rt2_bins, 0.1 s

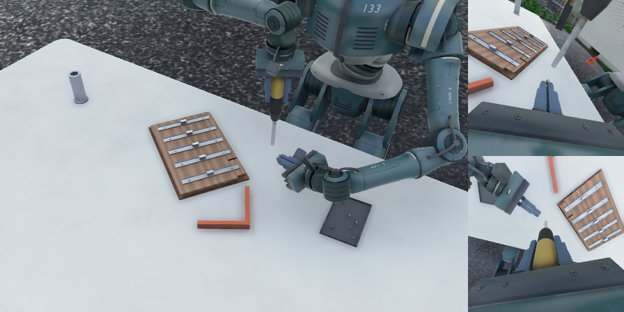R 414 -47 1014, -1 0 -100, 50 -86 0, 33. L 433 -4 832, -39 -85 -35, -92 33 21, 2. Base. Camera 1266 364 1692, -62 -39 -68, -54 84 1

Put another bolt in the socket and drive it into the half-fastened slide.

0 128 128 128 128 128 128 254 126 121 127 119 119 124 255 128 128 128
